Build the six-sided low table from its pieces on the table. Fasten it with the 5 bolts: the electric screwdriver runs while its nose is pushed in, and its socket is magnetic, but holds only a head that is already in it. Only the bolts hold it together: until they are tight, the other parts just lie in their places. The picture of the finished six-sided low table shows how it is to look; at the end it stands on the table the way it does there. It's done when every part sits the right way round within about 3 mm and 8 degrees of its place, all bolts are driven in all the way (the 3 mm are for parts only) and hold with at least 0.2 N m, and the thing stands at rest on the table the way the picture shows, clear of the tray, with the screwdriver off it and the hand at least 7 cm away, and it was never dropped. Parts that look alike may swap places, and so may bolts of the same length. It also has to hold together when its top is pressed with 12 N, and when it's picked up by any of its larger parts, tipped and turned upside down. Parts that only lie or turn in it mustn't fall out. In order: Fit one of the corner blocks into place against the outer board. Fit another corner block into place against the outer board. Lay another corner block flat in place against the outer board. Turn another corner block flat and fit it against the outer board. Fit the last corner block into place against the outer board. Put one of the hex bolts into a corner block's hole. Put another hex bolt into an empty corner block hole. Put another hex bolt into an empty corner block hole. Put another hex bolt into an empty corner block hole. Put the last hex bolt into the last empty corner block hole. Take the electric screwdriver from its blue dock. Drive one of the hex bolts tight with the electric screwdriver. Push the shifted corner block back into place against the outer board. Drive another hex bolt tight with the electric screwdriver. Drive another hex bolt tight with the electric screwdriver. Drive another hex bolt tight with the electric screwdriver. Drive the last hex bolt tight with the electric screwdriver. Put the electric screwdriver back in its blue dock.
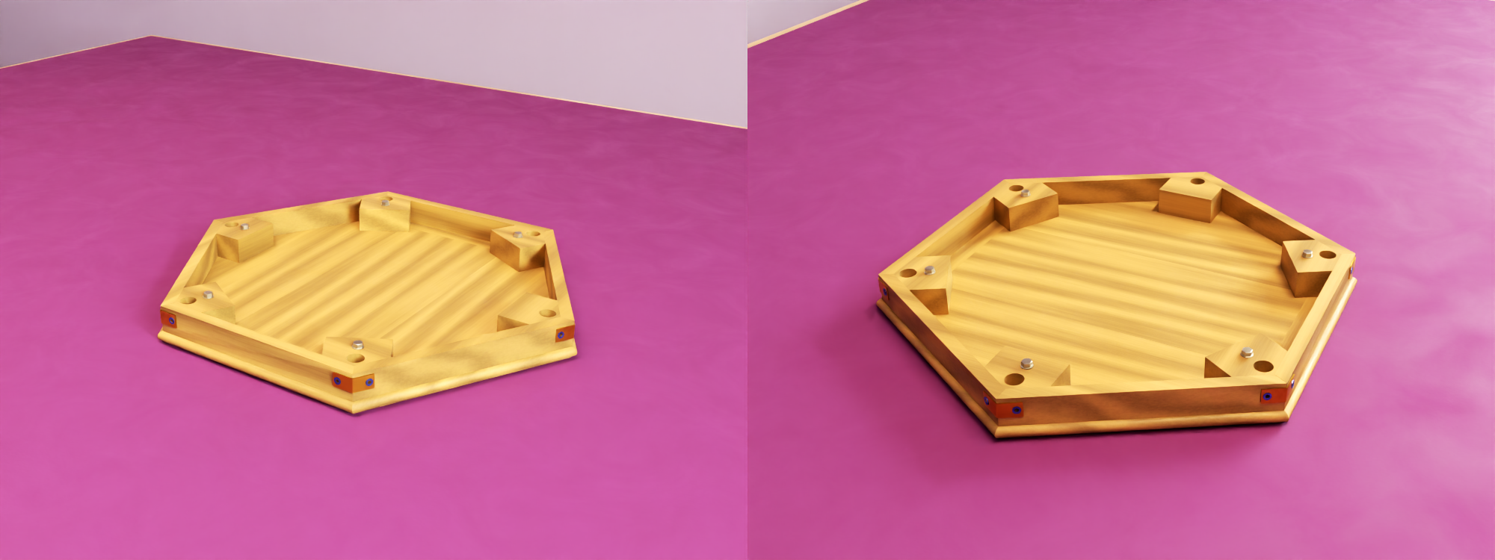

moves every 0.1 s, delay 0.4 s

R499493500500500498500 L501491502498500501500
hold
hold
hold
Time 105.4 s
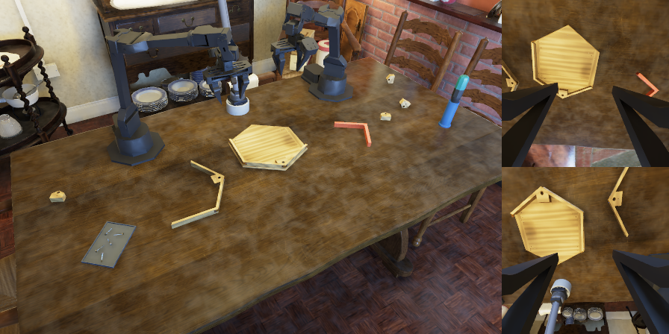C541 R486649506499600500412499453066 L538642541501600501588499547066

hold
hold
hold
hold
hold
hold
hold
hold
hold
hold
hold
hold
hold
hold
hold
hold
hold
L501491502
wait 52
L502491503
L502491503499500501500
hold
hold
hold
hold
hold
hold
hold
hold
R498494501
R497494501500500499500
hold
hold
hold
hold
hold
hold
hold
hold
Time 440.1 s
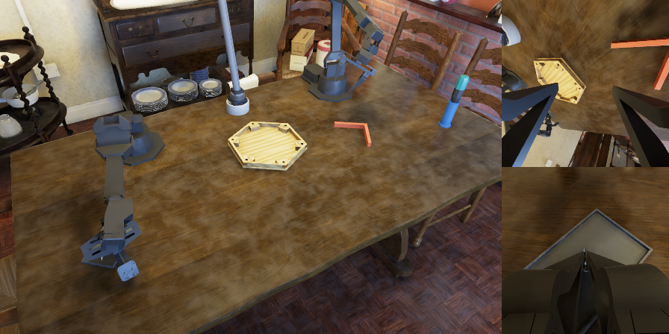C541 R400708414456572553577501563002 L591667561454587481586537463065

hold
hold
hold
hold
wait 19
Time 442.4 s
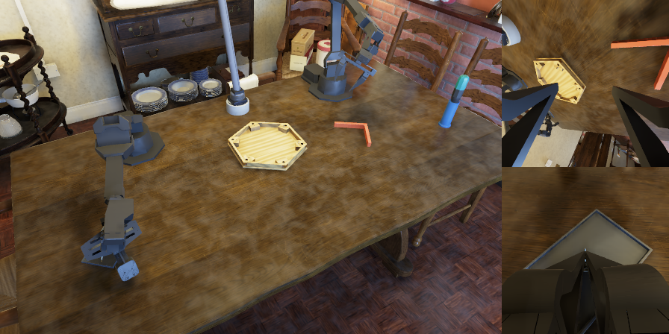C541 R400708414455572553577501563002 L591667561454587481586537463065

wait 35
R500497499
R500484496497500499500
R502468494496500499500
R513459496497495495500
R528455500498490491500
R547459505499483485500
R562465509499478480500
R570471515501474478500
R574475519502473477500
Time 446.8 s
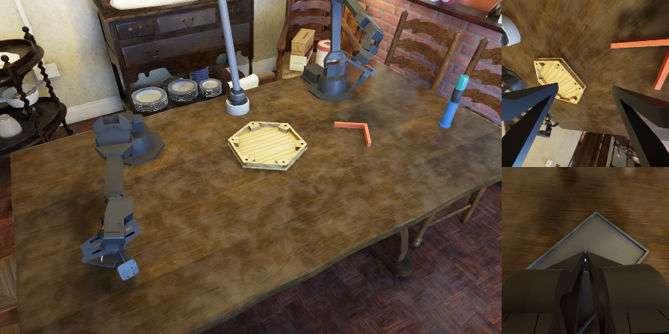C541 R401706414456571554576498565002 L591667561454587481586537463065

R575476524502472478500
R576476529503473478500
R575476534503473478500
R574477537504473477500
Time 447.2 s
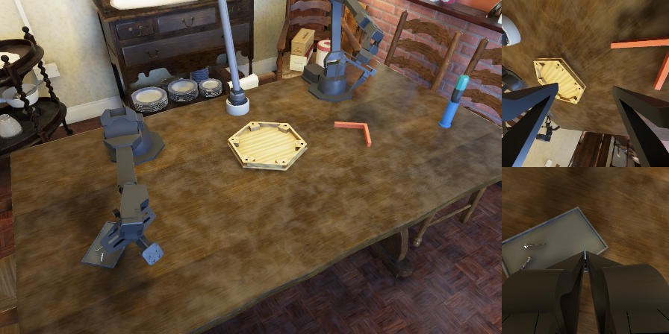C541 R418701417458577548558482579002 L591667561454587481586537463065

R571478540504472477500
R567479542504473478500
R563480544504473478500
R560480545505474478500
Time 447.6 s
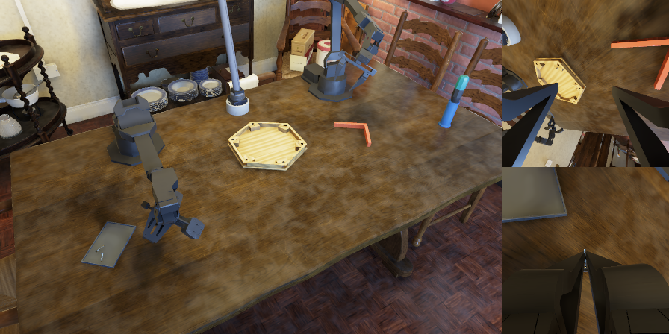C541 R440700426462582543528465590002 L591667561454587481586537463065

R558480548505474478500
R556480550506474478500
R555479554506474479500
R553478557506475479500
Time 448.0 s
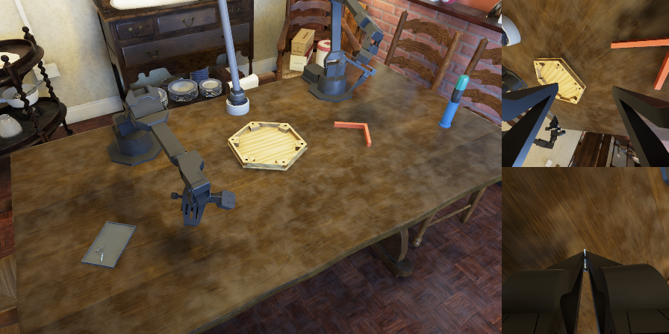C541 R460700439468585541493455589002 L591667561454587481586537463065

R551477561506475479500
R548475565507476478500
R545474568507476478500
R541473569508476479500
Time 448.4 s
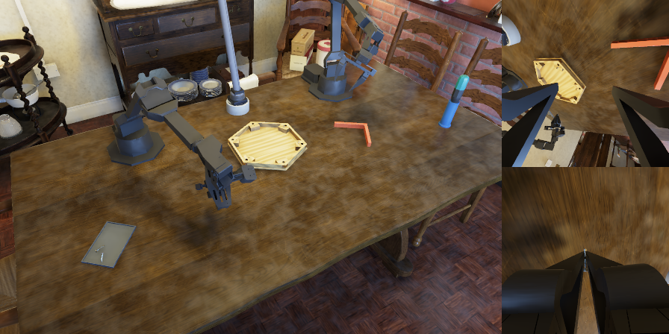C541 R476700454474587542461451578002 L591667561454587481586537463065

R538473569508476479500
R536472569508477479500
R533473571508478479500
R529472573509478479500
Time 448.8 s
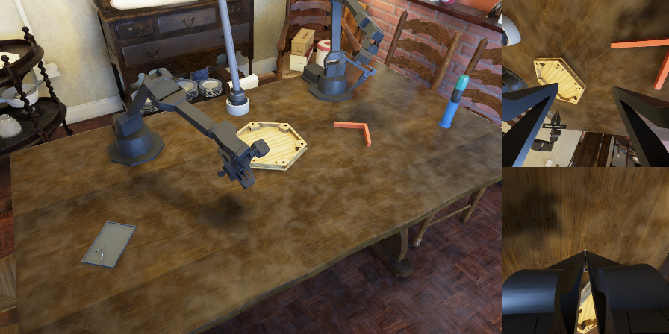C541 R491698476479587545431454556002 L591667561454587481586537463065

R524474575509478479500
R519476576510478479500
R515478576510479479500
R512478577510480480500
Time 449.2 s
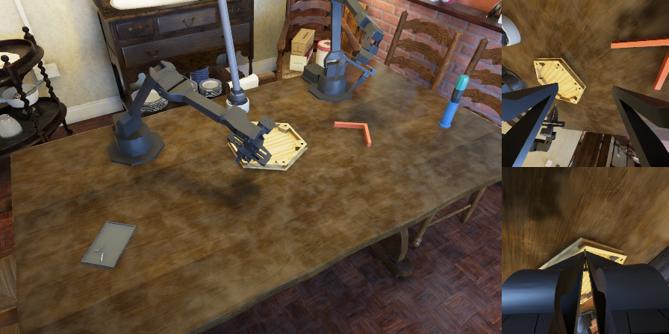C541 R500696497483585550413463533002 L591667561454587481586537463065

R508478577510481480500
R506477577511481481500
R503478576511482481500
R501482572511484482500
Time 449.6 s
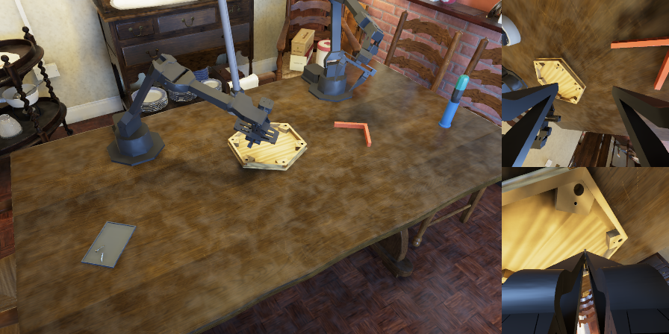C541 R505695517485582556404475510002 L591667561454587481586537463065

R499497558508488487500
R498514540506492492500
R499519522
R500520510
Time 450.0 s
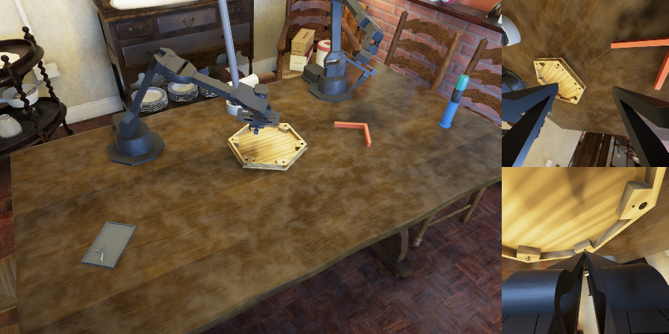C541 R506694540486577562401491489002 L591667561454587481586537463065

R500515505
hold
hold
hold
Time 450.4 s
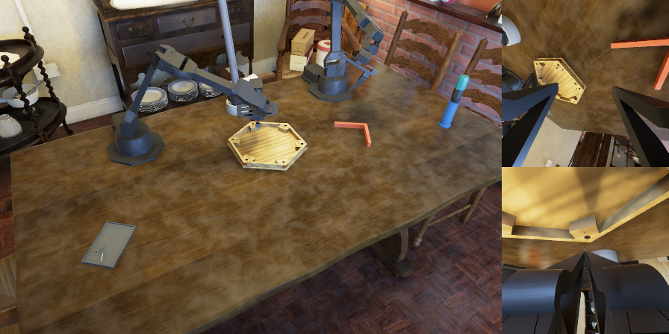C541 R506699552486574565402500479002 L591667561454587481586537463065

hold
hold
hold
hold
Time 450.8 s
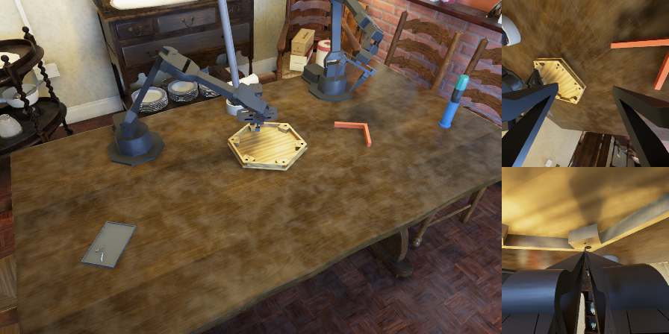C541 R506702552486574566402500479002 L591667561454587481586537463065

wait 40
R501499502
R501501502
R501503502
R500504502
R500504502
R500503502
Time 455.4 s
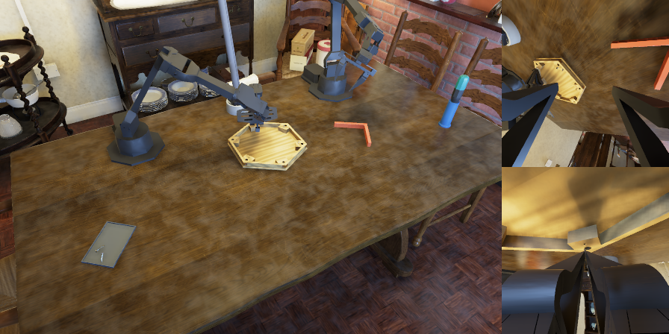C541 R505702552486574566402500479002 L591667561454587481586537463065

R500502502501500500500
hold
hold
hold
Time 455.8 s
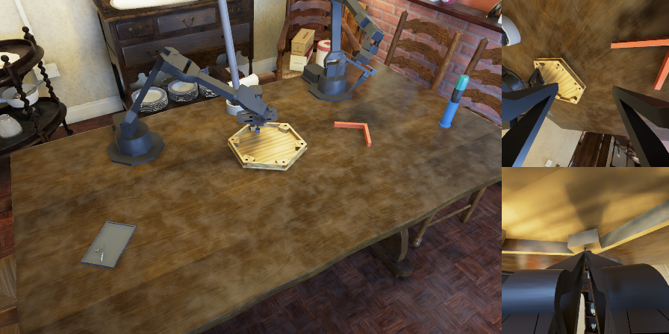C541 R505704552486574566402500479002 L591667561454587481586537463065

hold
hold
hold
hold
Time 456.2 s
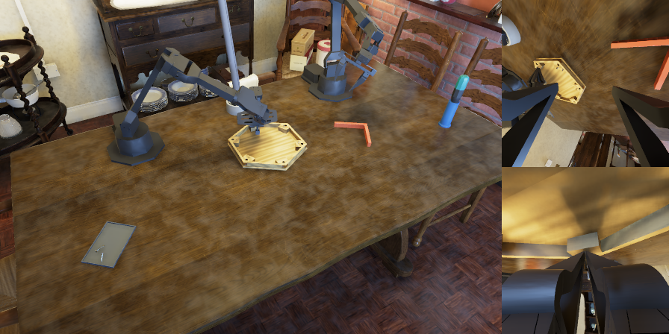C541 R505705552485574566402499479002 L591667561454587481586537463065

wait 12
R502497501
R502499501
R503499500
R503499500501500498514
R503497501501500498509
hold
R503497500
hold
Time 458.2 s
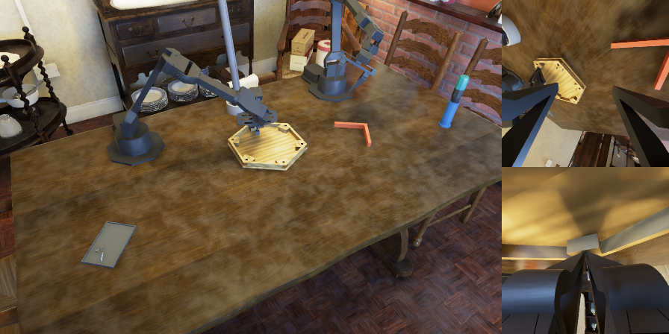C541 R505706552485574566402499479006 L591667561454587481586537463065

hold
hold
hold
hold
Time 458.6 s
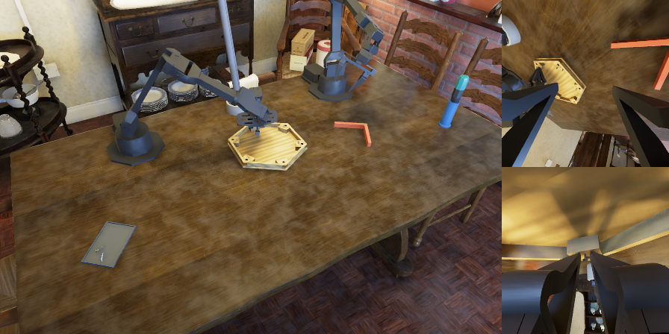C541 R505706552485574566402500479011 L591667561454587481586537463065

hold
hold
hold
hold
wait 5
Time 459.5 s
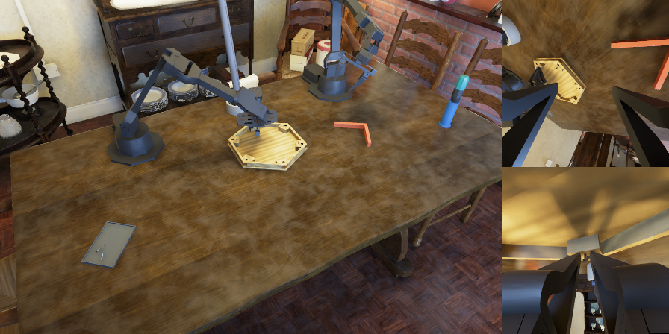C541 R505706552485574566402500479011 L591667561454587481586537463065

hold
hold
hold
hold
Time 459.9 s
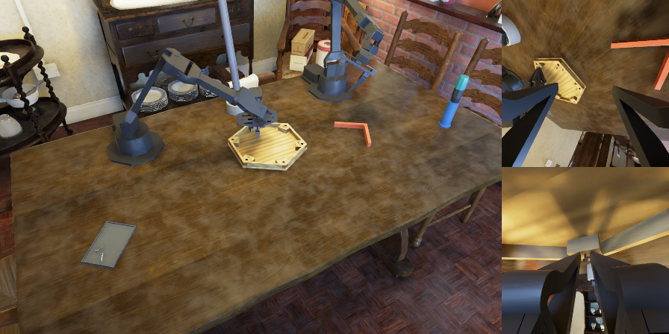C541 R505706552485573566402500479011 L591667561454587481586537463065

hold
hold
hold
hold
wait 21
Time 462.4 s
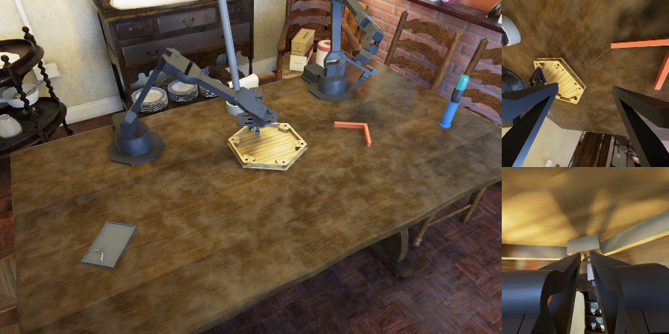C541 R505706552485573566402500479011 L591667561454587481586537463065

hold
hold
hold
hold
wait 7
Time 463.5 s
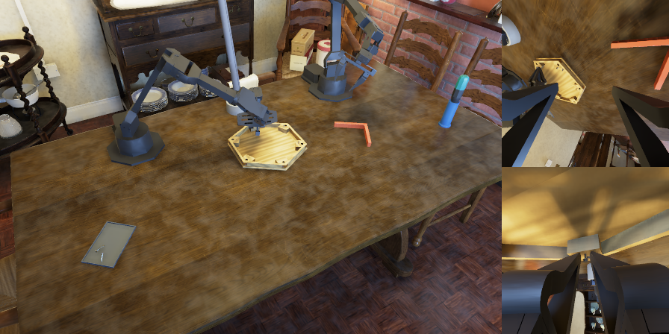C541 R505706552485573566402500479011 L591667561454587481586537463065

hold
hold
hold
hold
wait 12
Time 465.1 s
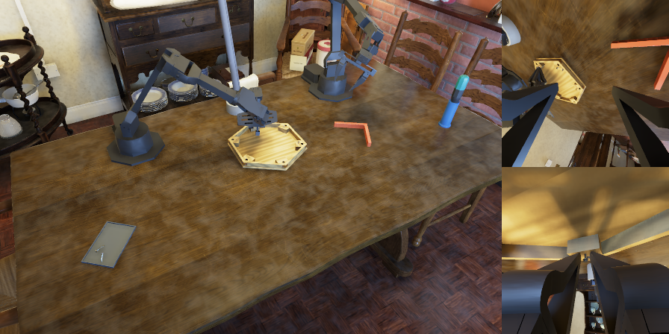C541 R505706552485573566402500479011 L591667561454587481586537463065

hold
hold
hold
hold
hold
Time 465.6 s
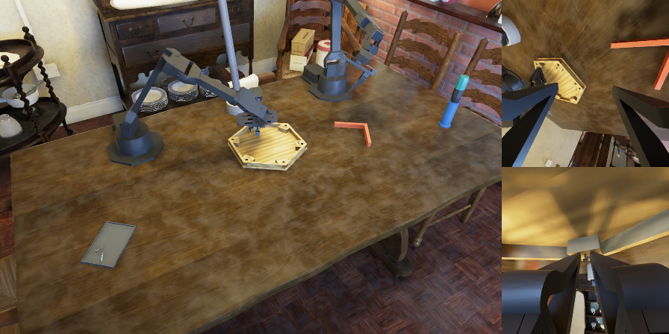C541 R505706552485573566402500479011 L591667561454587481586537463065

hold
hold
hold
hold
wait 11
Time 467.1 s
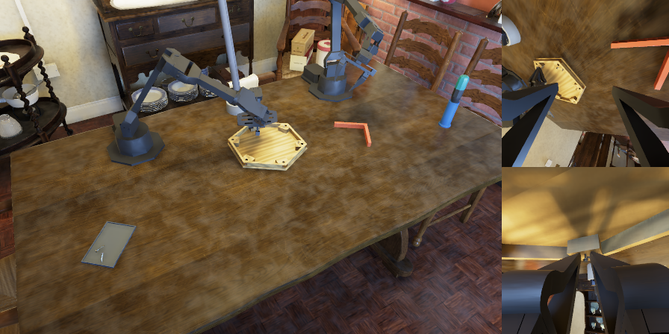C541 R505706552485573566402499479011 L591667561454587481586537463065

hold
hold
hold
hold
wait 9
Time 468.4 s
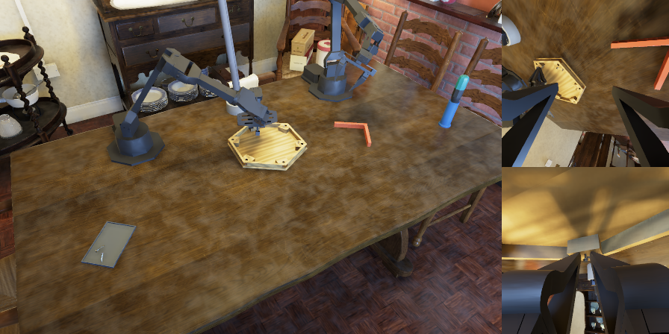C541 R505706552485573566402499479011 L591667561454587481586537463065

hold
hold
hold
hold
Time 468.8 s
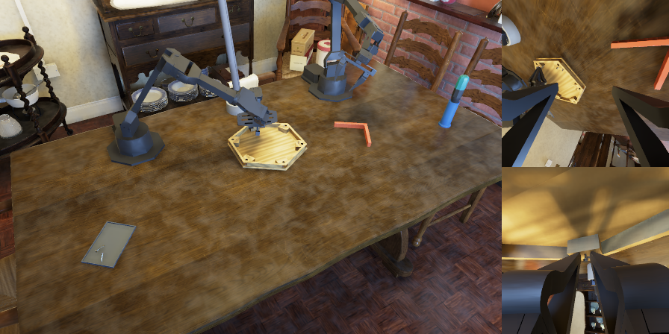C541 R505706552485573566402499479011 L591667561454587481586537463065

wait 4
R502496500
R504487497500500497500
R506474493499500496500
R507459488499500495500
R509445483499501494500
R512444471498502489500
R516454455497504484500
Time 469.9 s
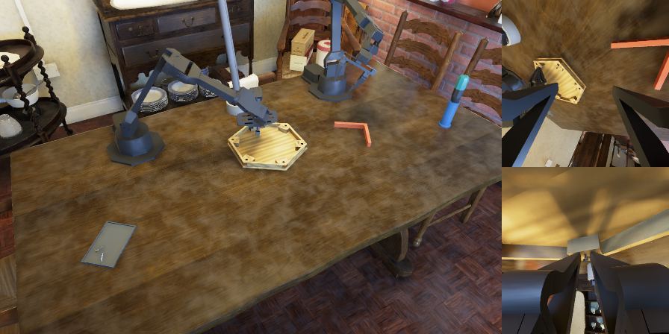C541 R505706552485573567402499479011 L591667561454587481586537463065

R518469439496506479500
R519480429494507476500
R515486424493508476500
R509489423491508477500
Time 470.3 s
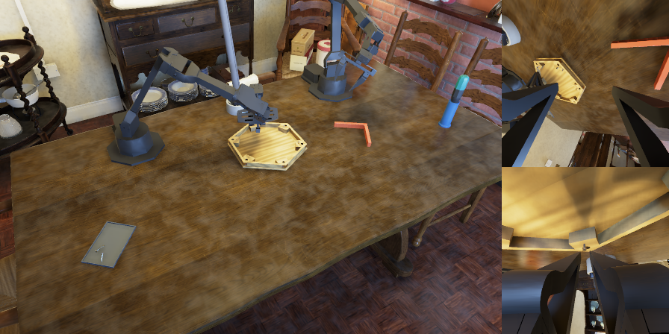C541 R506698547487574566402500480011 L591667561454587481586537463065

R504489422490508478500
R501488422488507479500
R497487423487507480500
R494487424486507481500
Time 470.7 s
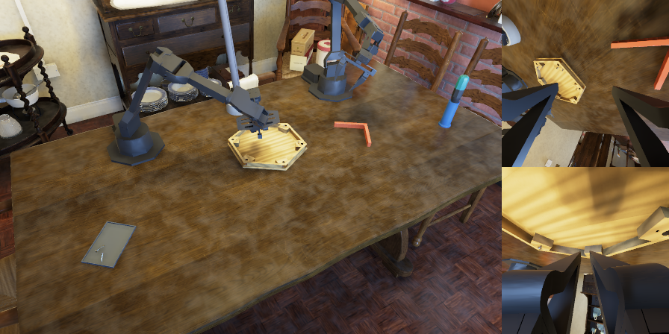C541 R511697527505578562403519485011 L591667561454587481586537463065

R490485426485507482500
R486484427484506483500
R482484428483506485500
R479484428482506486500
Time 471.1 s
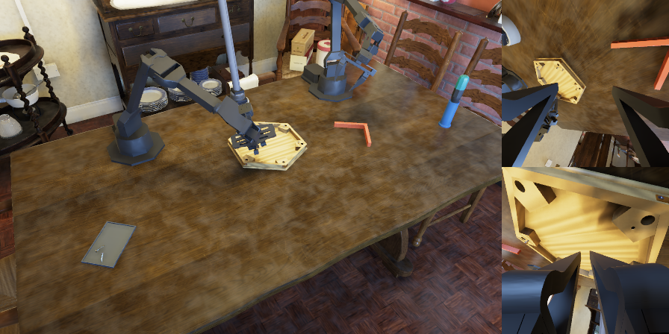C541 R510699504524581553407535488011 L591667561454587481586537463065

R475484428481506487500
R473484427481506488500
R469484427480505489500
R466484428480505490500
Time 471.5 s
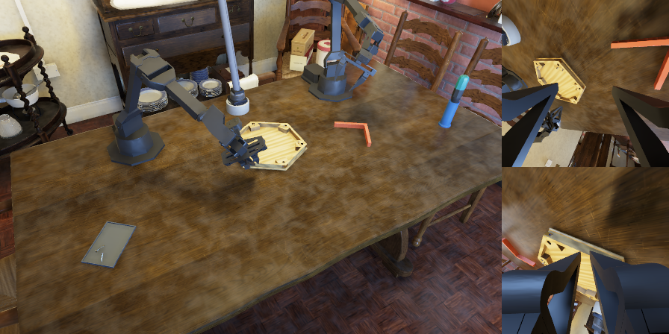C541 R506700483538584540412546487011 L591667561454587481586537463065

R462483430479505492500
R459482432479506493500
R457481436478506495500
R455481439478505496500
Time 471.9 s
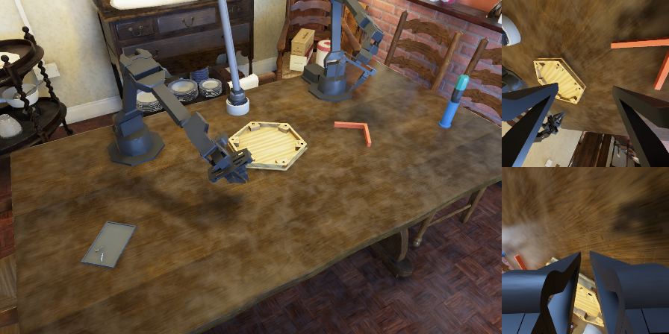C541 R497701462547585523416551483011 L591667561454587481586537463065

R452481442478505498500
R449482444478505499500
R445481445478505500500
R443480447478505501500
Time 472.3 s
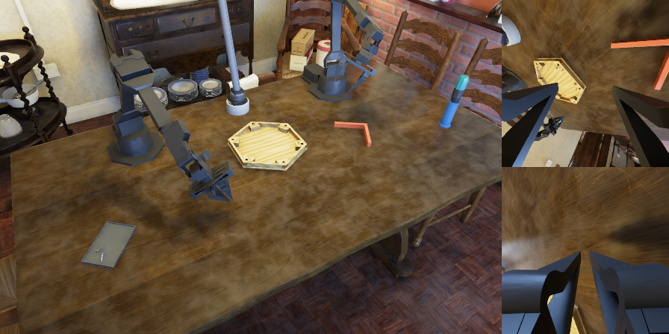C541 R483702440552586502417550476011 L591667561454587481586537463065

R440480451478505503500
R439480455479505504500
R437480460479505505500
R434480464479505506500
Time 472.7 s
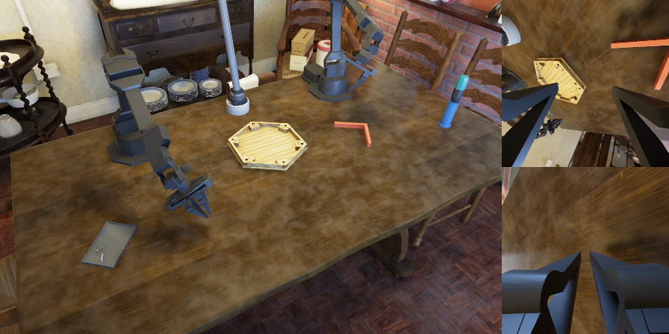C541 R469702427550585486416545470011 L591667561454587481586537463065

R432478466480505508500
R431477467481505509500
R429475469481505510500
R427475471481505511500
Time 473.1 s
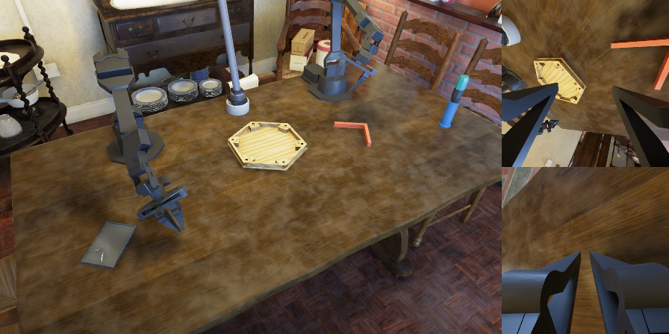C541 R448702413543584466412532466011 L591667561454587481586537463065

R427475476482505512500
R427476481483505513500
R435486486486505512500
R446499490490504510500
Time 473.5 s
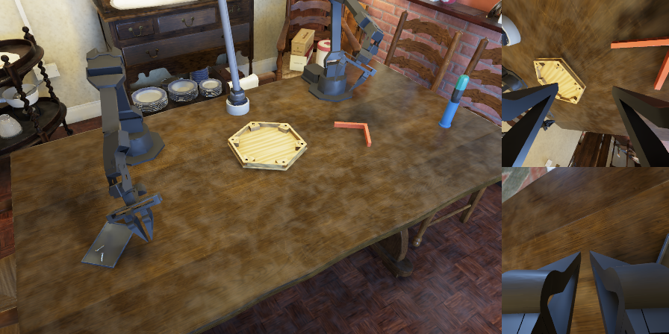C541 R430701405534582453408518465011 L591667561454587481586537463065

R462506493
R477509496496503503500
R488511498
hold
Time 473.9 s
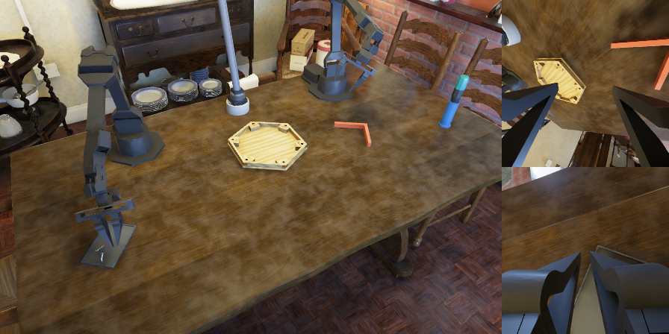C541 R409700400521579442405501467011 L591667561454587481586537463065

hold
hold
hold
hold
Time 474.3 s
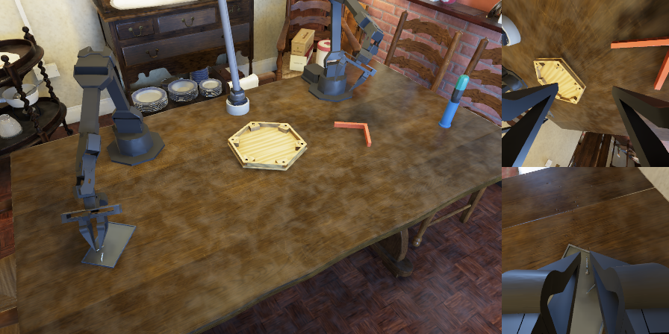C541 R402702399517577438405496469011 L591667561454587481586537463065

hold
hold
hold
hold
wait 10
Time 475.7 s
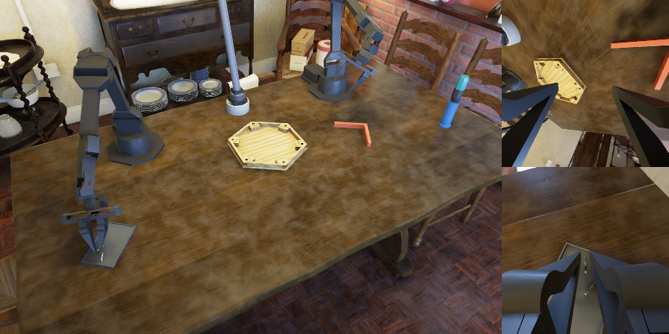C541 R402703399517577438405496470011 L591667561454587481586537463065

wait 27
R500503499500500501500
R501509499
R502515500501500502500
R502517501501500502500
R502516500501501501500
R501512499
hold
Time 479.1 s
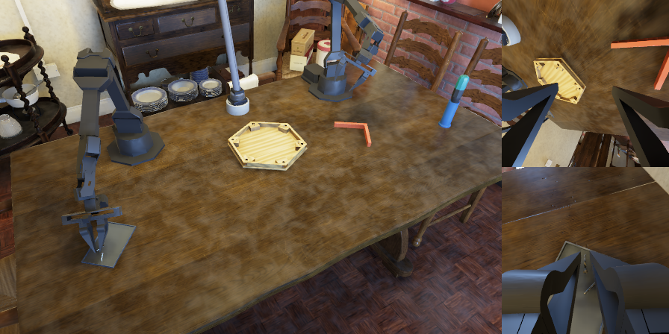C541 R401705399516577439405496470011 L591667561454587481586537463065

hold
hold
hold
R500498498499500501489
